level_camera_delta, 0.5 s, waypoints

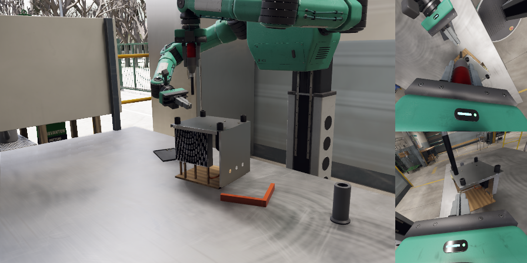R -44 224 1345, 60 25 -76, -80 6 -60, 2. L -23 64 1315, 0 100 0, 99 0 -11, 34. Camera 438, -1 24 97, 100 3 0

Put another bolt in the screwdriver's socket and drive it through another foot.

R508488494489492500499 L495500518500497500490
